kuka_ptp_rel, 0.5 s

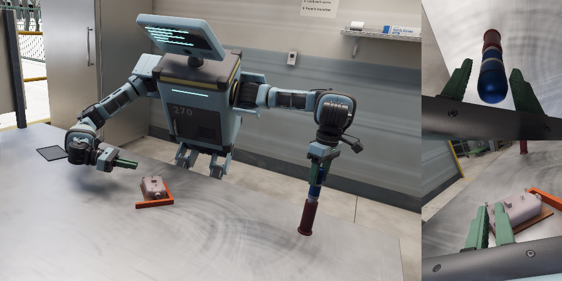R joints 78 35 -59 78 -41 73 -91, 498 -72 88, -31 94 -14, 95 31 0, 10. L joints 145 75 -110 80 96 -95 -115, 488 571 194, 0 0 -100, 87 -50 0, 52. Torso joints 361. Base. Camera 1410 498 603, -90 -28 -35, -33 94 10

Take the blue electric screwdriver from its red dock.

L: PTP_REL {A1 -2.28, A2 0.33, A3 -0.27, A4 0.46, A5 -0.27, A6 2.54, A7 0.12}
L: GRIP(49.9)
